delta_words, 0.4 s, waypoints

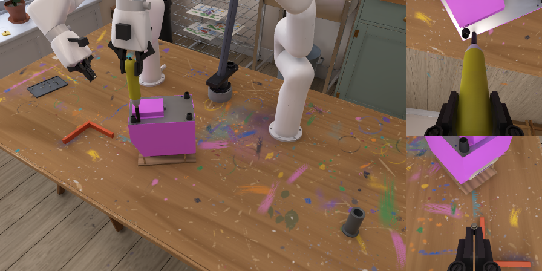R -391 690 1099, 59 71 -38, -55 1 -84, 2. L -196 535 896, -8 97 -24, 95 0 -31, 34. Camera 928, 0 66 75, 100 -1 0

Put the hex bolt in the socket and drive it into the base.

R right 0 close 2 L left 1 down 9 tipaway 0 close 34
